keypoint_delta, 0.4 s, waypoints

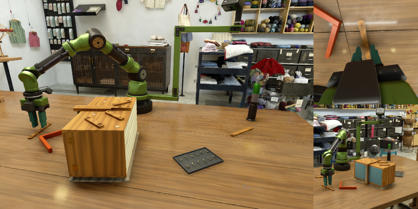R -525 365 775, 0 100 0, -100 0 5, 30. Camera 400, 0 33 95, 100 -1 0

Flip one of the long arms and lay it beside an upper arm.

R500503500504500499495500499
